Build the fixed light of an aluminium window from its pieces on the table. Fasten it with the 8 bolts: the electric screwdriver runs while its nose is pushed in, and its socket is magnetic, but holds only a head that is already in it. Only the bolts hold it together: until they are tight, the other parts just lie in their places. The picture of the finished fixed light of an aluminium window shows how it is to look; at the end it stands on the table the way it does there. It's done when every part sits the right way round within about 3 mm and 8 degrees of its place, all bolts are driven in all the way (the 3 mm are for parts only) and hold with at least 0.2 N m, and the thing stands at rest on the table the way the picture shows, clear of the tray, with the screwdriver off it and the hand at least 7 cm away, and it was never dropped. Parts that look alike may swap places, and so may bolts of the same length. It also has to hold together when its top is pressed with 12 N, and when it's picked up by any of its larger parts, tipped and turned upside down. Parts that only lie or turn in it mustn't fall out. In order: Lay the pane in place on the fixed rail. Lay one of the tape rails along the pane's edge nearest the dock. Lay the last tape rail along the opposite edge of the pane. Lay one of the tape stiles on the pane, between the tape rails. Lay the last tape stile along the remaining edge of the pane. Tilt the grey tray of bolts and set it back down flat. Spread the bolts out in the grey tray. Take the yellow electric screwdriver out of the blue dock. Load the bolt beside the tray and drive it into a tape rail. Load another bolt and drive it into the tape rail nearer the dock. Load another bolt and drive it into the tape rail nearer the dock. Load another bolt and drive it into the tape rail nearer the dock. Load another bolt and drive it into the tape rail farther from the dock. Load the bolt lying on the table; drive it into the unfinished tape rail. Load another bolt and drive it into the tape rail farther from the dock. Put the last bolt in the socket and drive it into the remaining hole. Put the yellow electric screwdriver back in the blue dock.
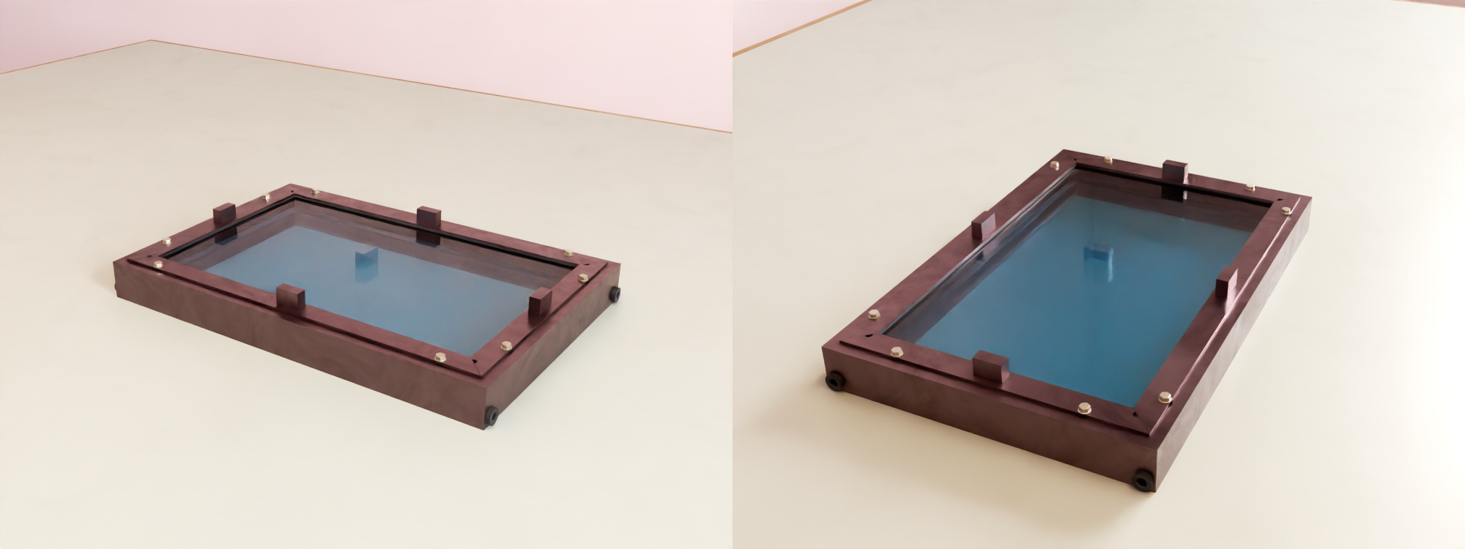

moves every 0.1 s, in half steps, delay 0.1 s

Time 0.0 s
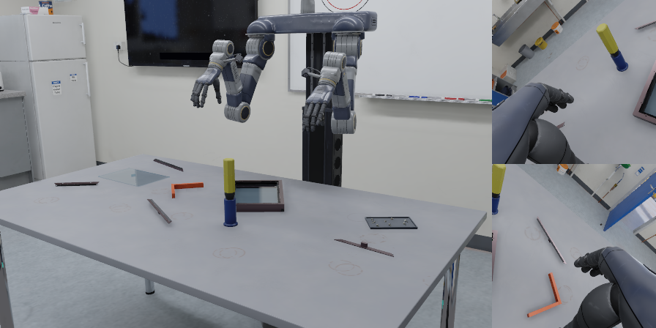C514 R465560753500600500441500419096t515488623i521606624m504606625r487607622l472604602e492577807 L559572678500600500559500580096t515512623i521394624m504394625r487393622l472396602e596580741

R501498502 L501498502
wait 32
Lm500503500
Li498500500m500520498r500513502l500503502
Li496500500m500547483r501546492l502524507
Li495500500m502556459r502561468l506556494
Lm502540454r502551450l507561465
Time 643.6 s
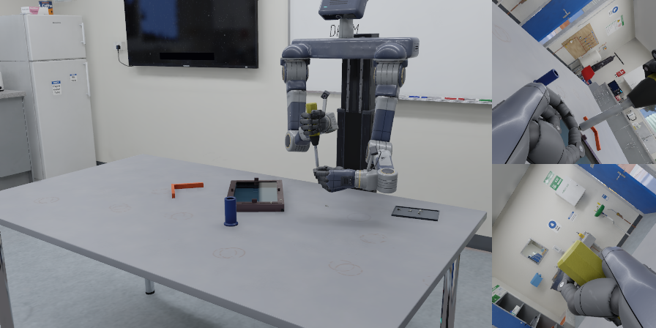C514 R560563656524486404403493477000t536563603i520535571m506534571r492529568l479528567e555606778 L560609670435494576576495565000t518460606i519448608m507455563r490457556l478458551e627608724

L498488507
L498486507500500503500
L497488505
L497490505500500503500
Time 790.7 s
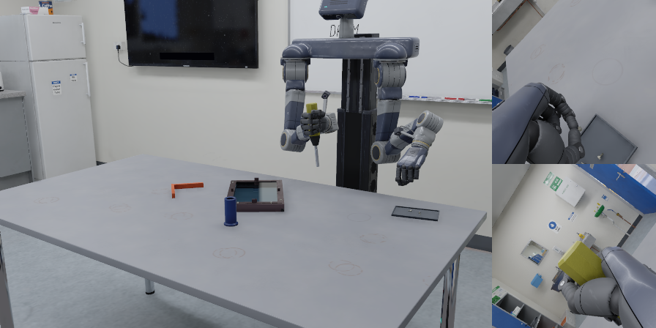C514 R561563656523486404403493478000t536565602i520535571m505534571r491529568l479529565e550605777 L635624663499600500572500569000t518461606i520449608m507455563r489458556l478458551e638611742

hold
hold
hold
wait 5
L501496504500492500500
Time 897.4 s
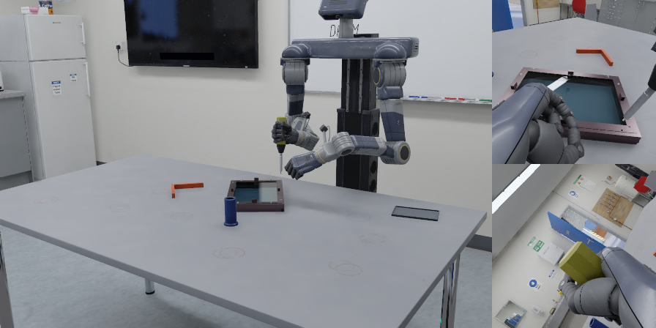C514 R533585735488471405403485517000t536565602i520535571m505533571r491529567l479529564e559595852 L545625717473574561594508532000t518460606i519449608m506456568r490459561l478460556e646610734

R497526515494502500500
R502522509494500500500
R502514506
Rt498506497
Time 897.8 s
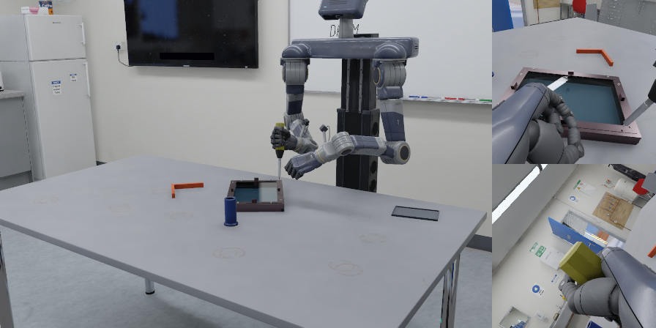C514 R533590738487467406403485518000t536565602i520535571m505533571r491529567l479529564e558595852 L545625717473574561594508532000t518460606i519449608m506456568r490459561l478460556e646610734

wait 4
Ri502510484
hold
hold
hold
Rr499514486
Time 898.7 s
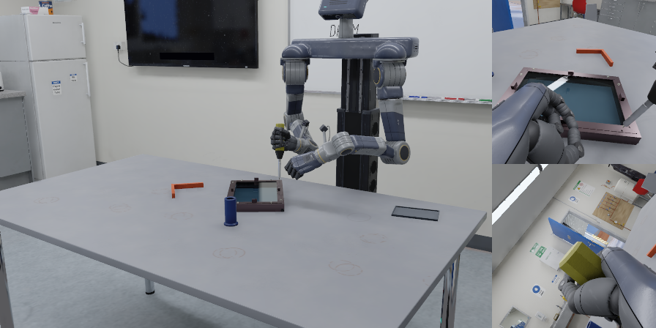C514 R533590738487467406403485519000t536565602i520535571m505533571r491529567l479529564e558595852 L545625717473574561594508532000t518460606i519449608m506456568r490459561l478460556e646610734

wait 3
R501500502
R503506500
R503508500r498514485
hold
R501500502
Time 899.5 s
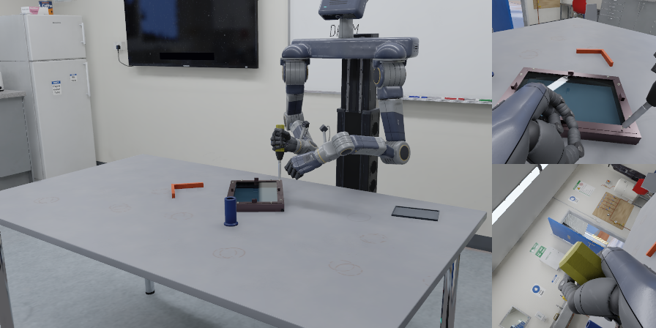C514 R533592738487467406403485519000t536565602i520535571m505533571r492529568l479529564e558596852 L545625717473574561594508532000t518460606i519449608m506456568r490459561l478460556e646610734

hold
hold
Rt498506496
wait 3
R501500502500502500500l498511481
R501502502
R501502502502500499500
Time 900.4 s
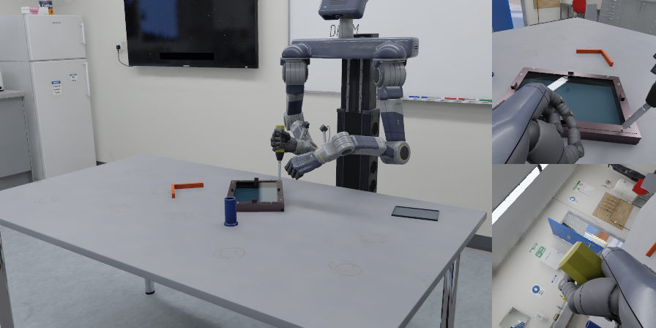C514 R533592738487467407403485519000t537565602i520535571m505533571r491529568l479529564e558596851 L545625717473574561594508532000t518460606i519449608m506456568r490459561l478460556e646610734

hold
R501500502
R501502502
R498502501
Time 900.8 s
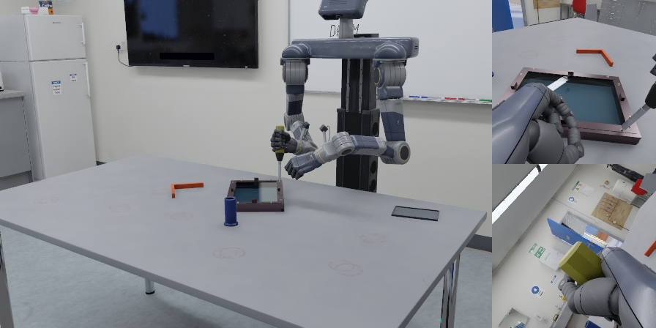C514 R533593738486467407403486519000t537565602i520535571m505533571r491529568l479529564e558596851 L545625717473574561594508532000t518460606i519449608m506456568r490459561l478460556e646610734

hold
Rl499512480
R501502502
R504502502
R507502502
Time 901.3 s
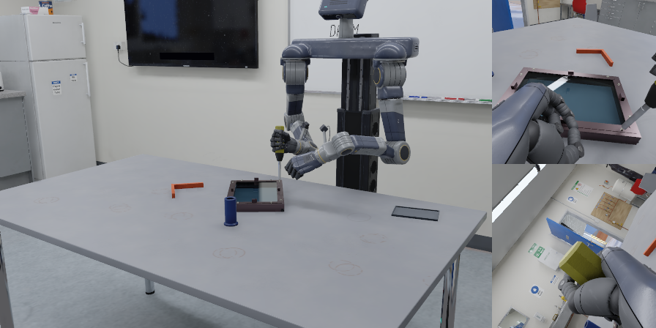C514 R532593738486467407403486519000t537565602i520535571m506533571r491529568l479529564e558596851 L545625717473574561594508532000t518460606i519449608m506456568r490459561l478460556e646610734

R505500503r498514485
hold
R503498503
R501498504t497506497m500513488
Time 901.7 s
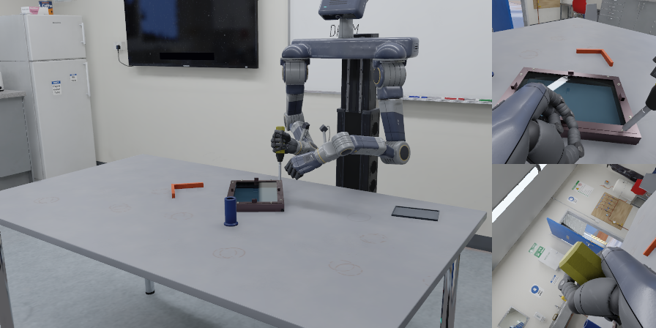C514 R533593738486467406403486519000t537565602i520535571m506533571r491529568l479529564e558596851 L545625717473574561594508532000t518460606i519449608m506456568r490459561l478460556e646610734

R500498506
R500500506
hold
R501500502
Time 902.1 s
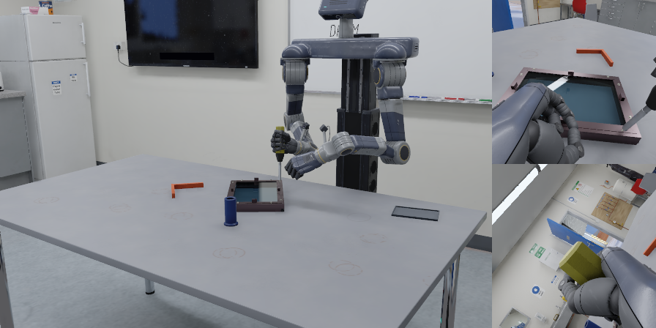C514 R533593739486466407403486519000t536565602i520535571m506534571r491529568l479529564e558596852 L545625717473574561594508532000t518460606i519449608m506456568r490459561l478460556e646610734

hold
hold
hold
Rm499512487
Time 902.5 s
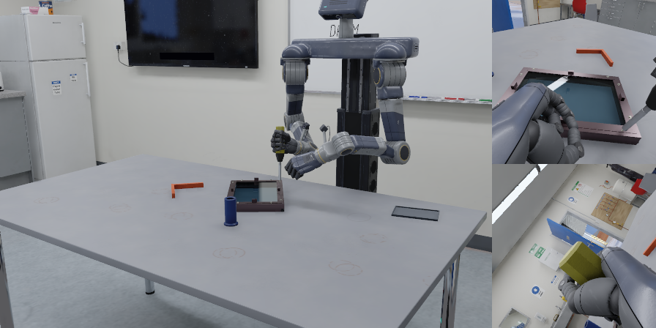C514 R533593738486467407403486519000t536565602i520535571m506534571r491529568l479529564e558596851 L545625717473574561594508532000t518460606i519449608m506456568r490459561l478460556e646610734

hold
Rl498511481
R500500497504500502500
R498502486511500501500
R497502474517500499500
R497502474517500499500m500512487
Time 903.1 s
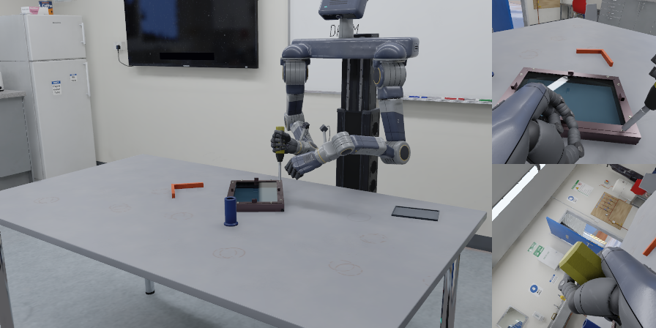C514 R533594736486471405403486519000t536565602i520535571m505534571r491529568l479529564e559596851 L545625717473574561594508532000t518460606i519449608m506456568r490459561l478460556e646610734

R499502480514500501500
R499502490508500501500l499512481
hold
R501500504
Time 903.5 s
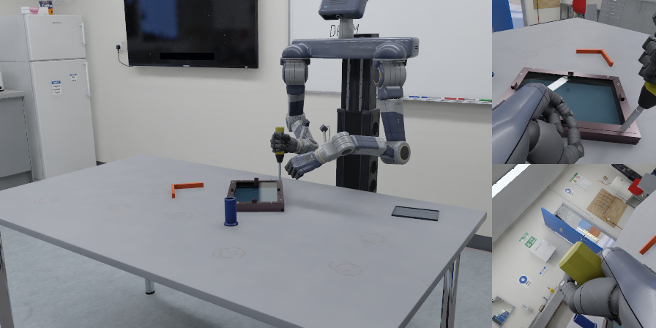C514 R532595732486479403403485517000t536565602i520535571m506534571r491529568l479529564e561597850 L545625717473574561594508532000t518460606i519449608m506456568r490459561l478460556e646610734

R502500506
R502502506t498506496
hold
hold
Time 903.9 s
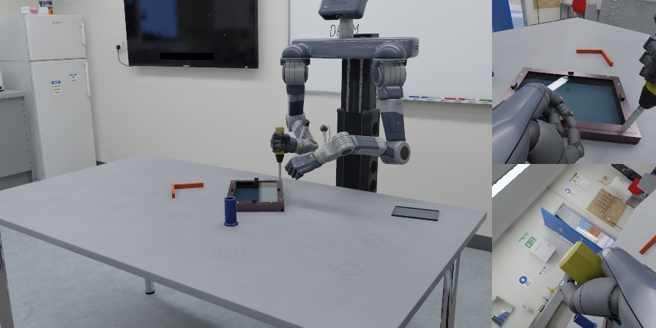C514 R532595733486479403403485518000t536565602i520535571m506534571r491529568l479529565e560597850 L545625717473574561594508532000t518460606i519449608m506456568r490459561l478460556e646610734

R501500504r498514484
R501502504
R500504500
R499504490508500501500
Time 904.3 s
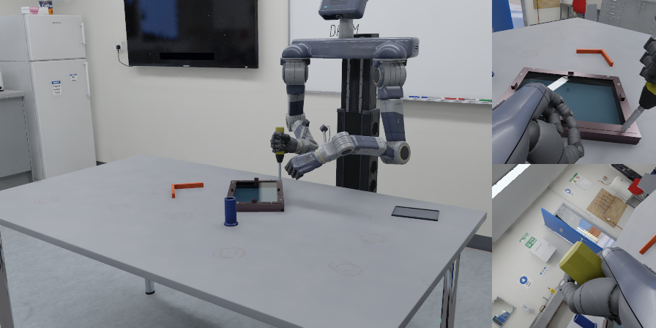C514 R532595733486478403403485518000t537565602i520535571m506534571r491529567l479529564e560597850 L545625717473574561594508532000t518460606i519449608m506456568r490459561l478460556e646610734

R500504482516500500500
R499506477516500500500
R500506479516500500500
R499506480514500498500
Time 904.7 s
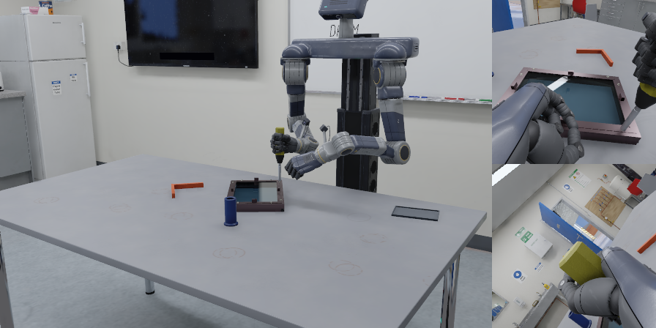C514 R532596729486486402403484517000t537565602i520535571m506534571r491529567l479529564e562598848 L545625717473574561594508532000t518460606i519449608m506456568r490459561l478460556e646610734

R499506483512498498500
R499506490507498499500
hold
R502504499t497506497
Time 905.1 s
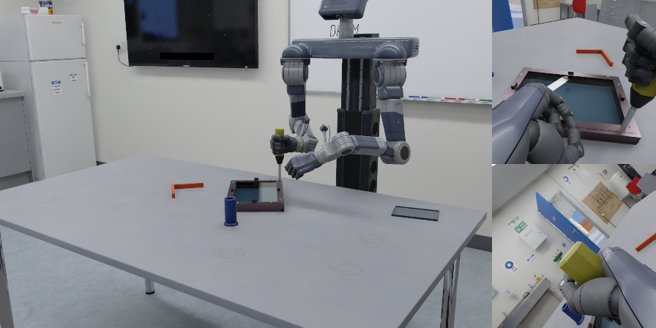C514 R532597725486495401402484515000t537565602i520535571m506534571r491529567l479529564e564599847 L545625717473574561594508532000t518460606i519449608m506456568r490459561l478460556e646610734

R500506500
R500506500
R500506500
R500506500
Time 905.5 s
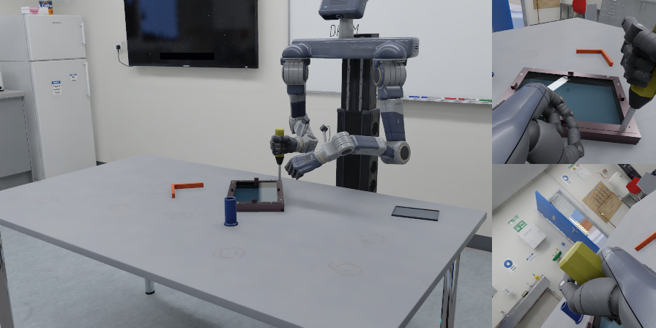C514 R531598725486496401402484515000t536565602i520535571m506534571r491529567l479529564e564599846 L545625717473574561594508532000t518460606i519449608m506456568r490459561l478460556e646610734

R501506502
R501506502m499512486r499514485
hold
R501506502
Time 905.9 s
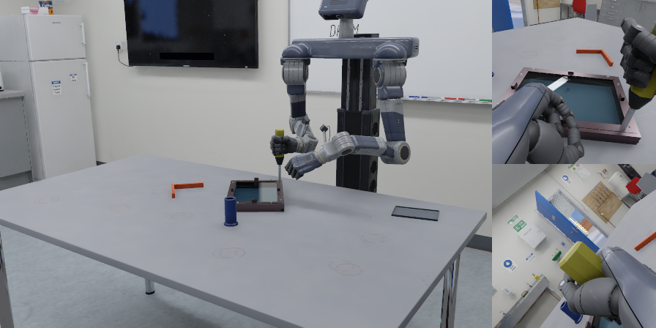C514 R532598725486496401402484515000t536565602i520535571m505533571r491529567l479529564e564599846 L545625717473574561594508532000t518460606i519449608m506456568r490459561l478460556e646610734

R500508500r498514485
hold
Ri501510484
R500508500l498511481
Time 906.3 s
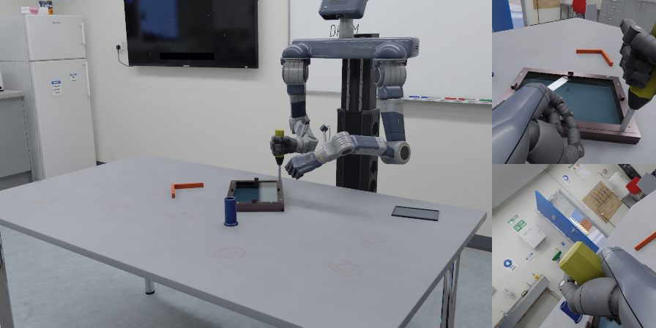C514 R532598725486496401402484514000t536565602i520535571m505533571r491529567l479529564e564599846 L545625717473574561594508532000t518460606i519449608m506456568r490459561l478460556e646610734

Rm500512487
hold
hold
hold
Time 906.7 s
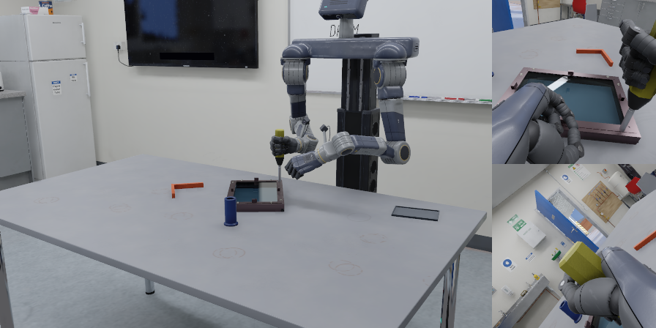C514 R531598725486496401402484514000t536565602i519535571m506533571r491529567l479529564e564599846 L545625717473574561594508532000t518460606i519449608m506456568r490459561l478460556e646610734

hold
R501508502
hold
Ri502510484
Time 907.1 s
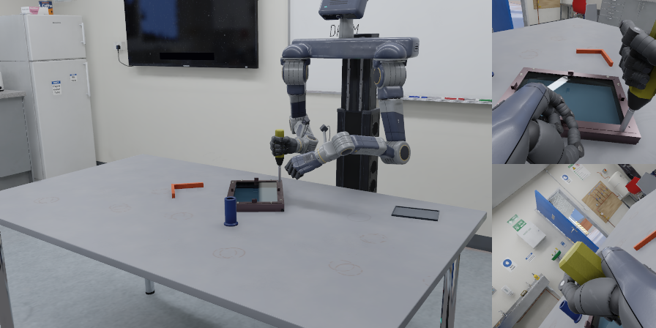C514 R531599725486496401402484514000t536565602i519535571m506533571r491529567l479529564e564599846 L545625717473574561594508532000t518460606i519449608m506456568r490459561l478460556e646610734

hold
Rt498506496
Rl499512481
hold
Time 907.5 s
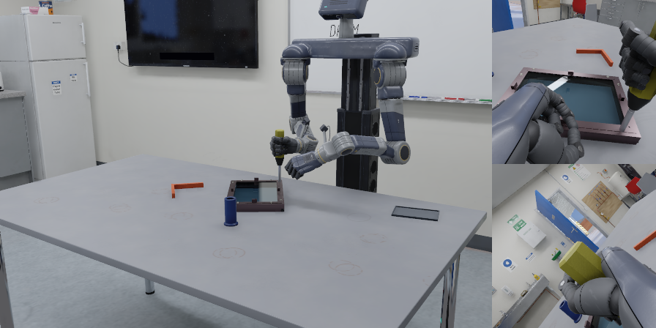C514 R532599725486496401402484514000t536565602i520535571m506533571r491529567l479529564e564599846 L545625717473574561594508532000t518460606i519449608m506456568r490459561l478460556e646610734

hold
hold
hold
hold
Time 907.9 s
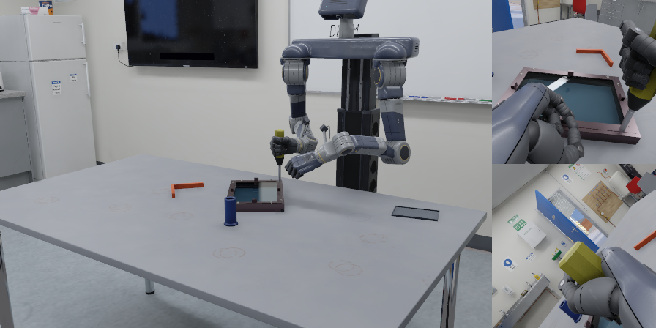C514 R532599725486496401402484514000t537565602i520535571m506533571r491529567l480529564e564599846 L545625717473574561594508532000t518460606i519449608m506456568r490459561l478460556e646610734

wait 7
Rl498511481
hold
hold
Rt497505497
hold
hold
hold
hold
hold
hold
Rm499512487
hold
Rr497514485
hold
Rl499512481
hold
hold
Rr498514486
hold
hold
hold
Rm500513488r499514485
hold
hold
hold
Rt498505497
Rm499512487
Rl498511481
R501504502r498514485
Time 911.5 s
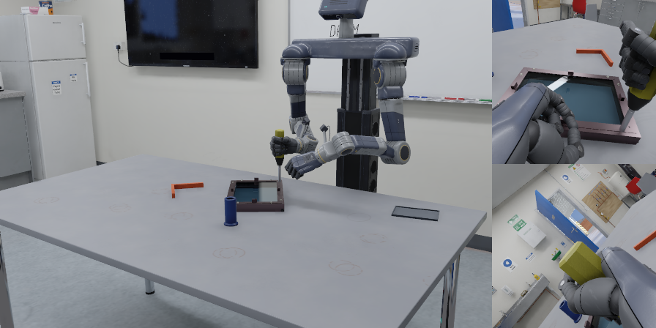C514 R532599725486496401402484514000t537565601i520535571m505534571r491529568l479529564e564599846 L545625717473574561594508532000t518460606i519449608m506456568r490459561l478460556e646610734

R501498507
R501492507
R500486506
R501476504
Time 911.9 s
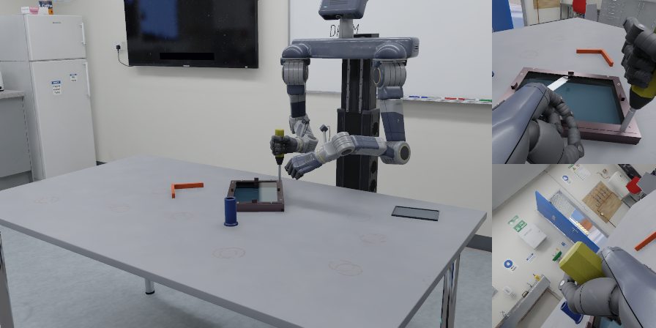C514 R532598725486495401402484514000t537565601i520535571m505534571r491529568l479529564e564599847 L545625716473574561594508532000t518460606i519449608m506456568r490459561l478460556e646610734

R501456504
R503438500m500512487e501498502
R505426496
R503420495
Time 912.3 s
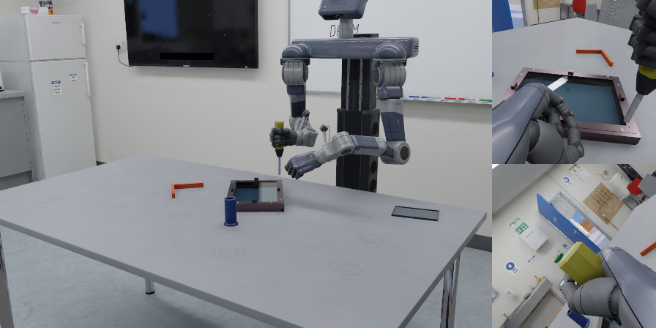C514 R532588725486494401402484515000t537565601i520535571m505534571r491529568l479529564e564598847 L545625717473574561594508532000t518460606i519449608m506456568r490459561l478460556e646610734

R499422498
R498434501
R501452502
R503472503
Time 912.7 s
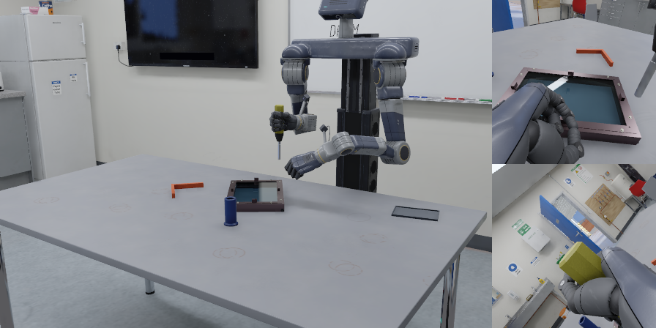C514 R531573724486494401402484515000t537565601i520535571m505534571r491529568l479529564e567599845 L545625717473574561594508532000t518460606i519449608m506456568r490459561l478460556e646610734

R503488503l499512481
hold
R501498502
Rt497506497
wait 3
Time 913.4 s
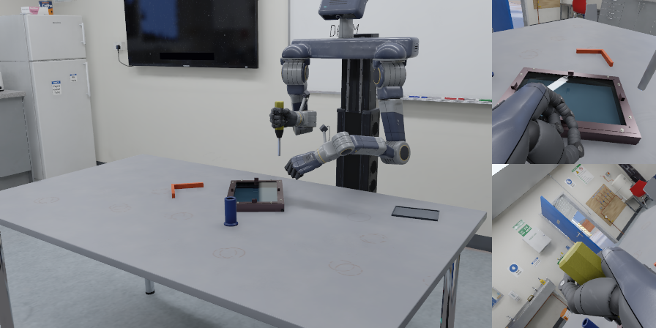C514 R531570724486494401402484515000t536565602i520535571m505534571r491529568l479529564e567600844 L545625717473574561594508532000t518460606i519449608m506456568r490459561l478460556e646610734

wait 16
Rt498506497
Rm500512486r498514484
Rl498511482
Rt498506496
hold
hold
hold
Rm500512487
hold
hold
Ri501511485
Rr499514485
hold
Rl499511481
hold
Rt497506496
Rr498514485 L506498498i500501499m500500501
Rm499512487 L517494489496498498500t500503501i499496500m500500502r500501502l500501501
L529488476493494495500t500509500i499489500r500501503l501501503
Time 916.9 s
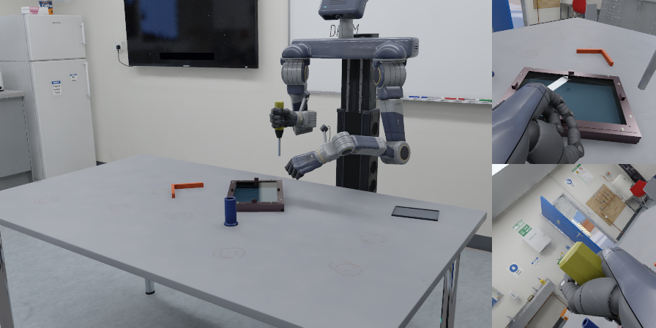C514 R531570724486494401402484515000t536566601i519535571m506533571r491529567l479529564e567599844 L546625716473574561594508532000t518460606i519449608m506456569r490459561l478460556e646610734

R504496502t498506497 L544484463491492492500t500513501i498486501m500500502r500502503l501501503
L557480452487490490500i499489500m500500502r500500502
Ri502510484 L566480445484490487500i499494500m500500502r500500502l500500501
L569480439484490487500m500500502l500500501
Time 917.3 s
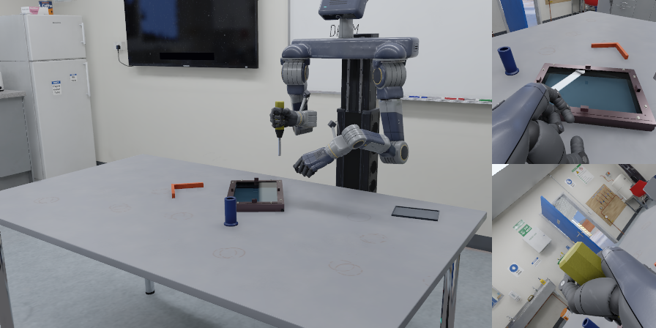C514 R532570724486494401402484515000t536565602i519535571m505533571r491529567l479529564e567600844 L558621705474582551592505539012t518472607i518434608m506456572r490460565l479461559e646611738

L568478435484488487500m500500503
Rm500512487l499512481 L568478435483488486500m500500502
L568478435483488486500
L569478436484488487500
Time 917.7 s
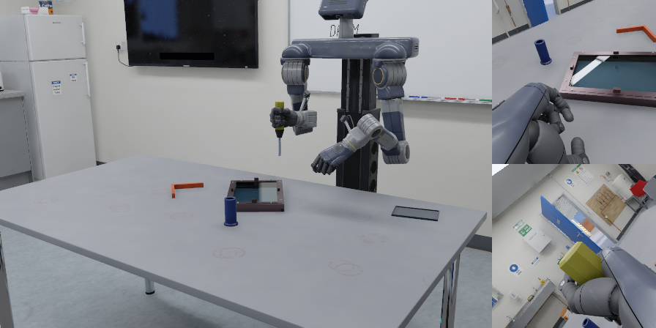C514 R532570724486494401402484515000t536565602i519535571m505533571r491529567l479529564e567600844 L571617691478589540589502546013t518473607i517433608m506456574r490460566l479461560e647610735

Rt498506497 L571478438484488487500e525490468
L571476438483488486500
L571476438483488486500
L568476438484488487500
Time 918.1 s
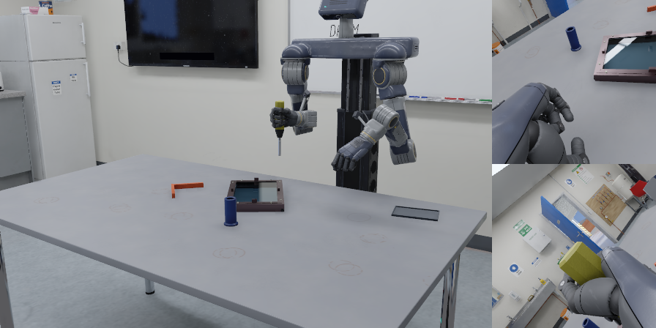C514 R532570724486494401402484514000t536565603i519535571m505533571r491529567l479529564e567599844 L586613677484595526584499554013t518473607i517433608m506456574r490460566l479461560e652609729

L566474442484488487500
Rt497506496 L569474445483488489500
L569478445484488487500
Ri502510484 L567480443484488487500e531484474
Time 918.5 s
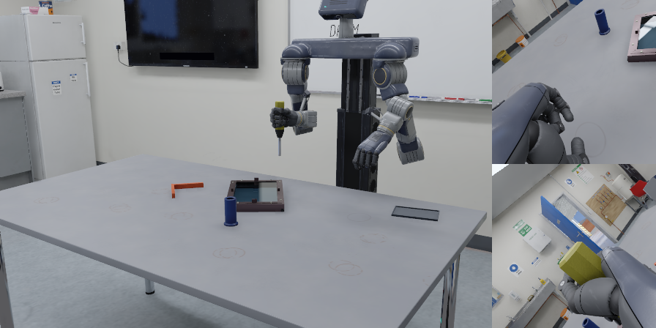C514 R532570724486494401402484514000t536565602i519535571m505533571r491529567l479529564e567599844 L601608663491599513579499562013t518473607i517433608m506456574r490460566l479461560e657606723

L563482447484490487500
L554484455487492490500
L537488466491492492500
Rt498506496 L524494479493494495500
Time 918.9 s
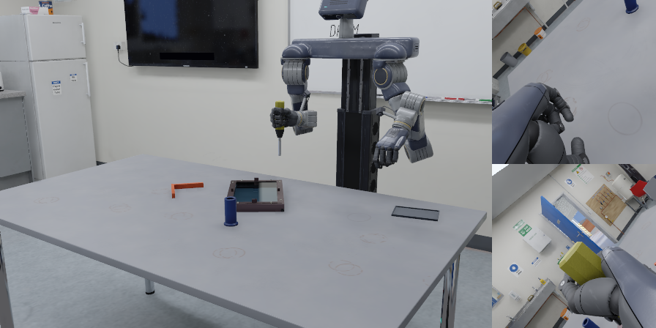C514 R532570724486494401402484514000t536565602i520535571m505533571r491529567l479529564e567600844 L614604651498600502574500568013t518473607i517433608m506456574r490460566l479461560e662603718

L512496493
L504498499
hold
hold
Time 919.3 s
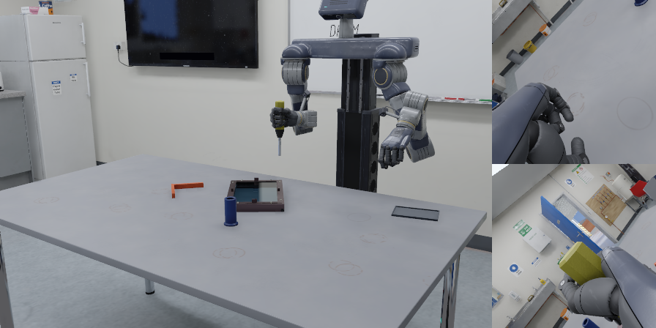C514 R532570724486494401402484515000t536566601i520535571m505533571r491529567l479529564e567600844 L617604649500600500572500569013t518473607i517433608m506456574r490460566l479461560e663602717

hold
hold
hold
Rl498511481
L500498503
Rt498505497
hold
hold
Rr499514486
hold
Rl499512481
hold
hold
hold
Rr498514485
hold
Rm500513488
hold
Rt497505498
hold
Rm500512487
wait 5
Rt498506496 B506499500
B519496500
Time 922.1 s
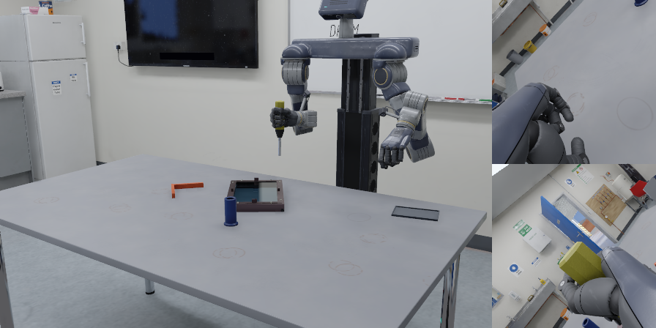C514 R532570724486494401402484515000t536565602i520535571m506534571r491529568l479529564e567600844 L617604649500600500572500569013t518473607i517433608m506456574r490460566l479461560e663602717

B534494501
B544492502
B548491501
B547491501
